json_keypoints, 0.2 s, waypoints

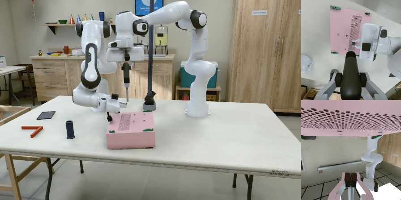R 486 -57 186, -33 91 -25, -94 -34 0, 2. L 480 -40 402, 0 0 -100, 34 -94 0, 33. Camera 1748 316 617, -94 -17 -29, -17 99 -1
{"right": {"points": [526.1, -166.5, 216.5, 496.5, -53.6, 186.5, 476.0, -61.1, 186.5]}, "left": {"points": [479.6, -40.3, 521.9, 489.0, -64.5, 401.9, 470.9, -14.9, 402.0]}}

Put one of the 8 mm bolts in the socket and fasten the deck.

{"right": {"points": [524.3, -161.4, 221.5, 493.8, -48.9, 191.5, 475.0, -55.7, 191.5]}, "left": {"points": [479.5, -40.2, 523.0, 483.4, -49.2, 403.0, 476.4, -30.1, 403.0]}}
